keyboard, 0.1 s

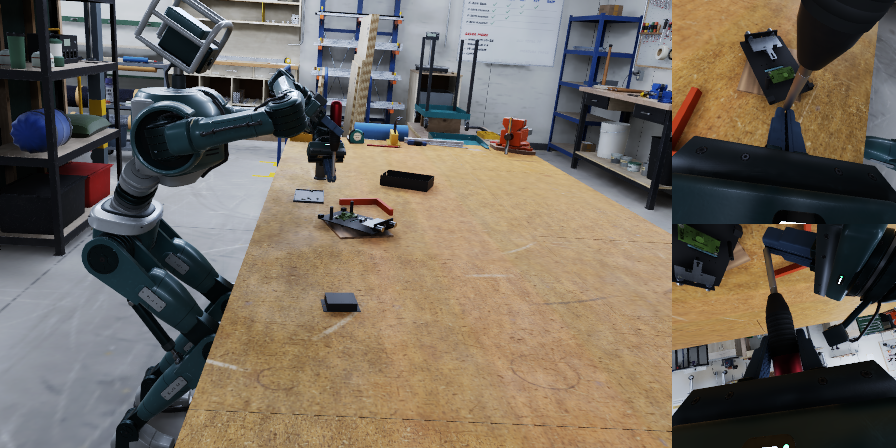R 20 262 1751, 78 61 15, -18 -1 98, 34. L 12 406 1764, 22 64 -74, -96 0 -28, 1. Base. Camera 511, 2 30 95, 100 -6 0

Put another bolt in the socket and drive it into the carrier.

R> x33 L> x1
